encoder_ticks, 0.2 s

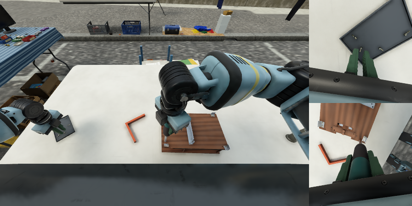R joints 105 23 -83 124 -91 97 -20, 335 -50 245, 1 -1 -100, -86 -51 0, 33. L joints 55 73 -56 91 75 -72 -83, 413 514 39, -1 0 -100, 99 -15 -1, 11. Torso joints 462. Base. Camera 154 0 613, 62 0 -78, 0 -100 0
3244,2308,1099,3455,1016,3148,1822,33,2674,2877,1412,3079,2902,1225,1102,11,462,0,0,2048

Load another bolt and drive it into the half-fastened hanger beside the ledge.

3245,2307,1100,3455,1017,3149,1822,0,2674,2877,1412,3079,2902,1225,1102,11,462,0,0,2048
